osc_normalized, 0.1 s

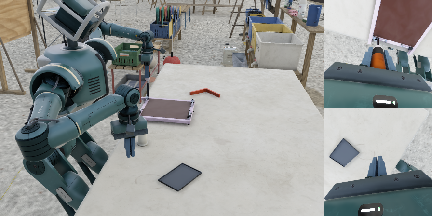R 330 -298 153, 0 0 -100, -86 -52 0, 3. L 234 468 175, 0 0 -100, 4 -100 0, 30. Base. Camera 582 -1207 738, -14 90 -41, 99 16 1

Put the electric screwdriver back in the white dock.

[0.000, 0.000, 0.000, 0.000, 0.000, 0.000, 0.88, -0.001, -0.008, 0.037, 0.000, 0.000, 0.000, 1.00, 0.000, 0.000, 0.000]
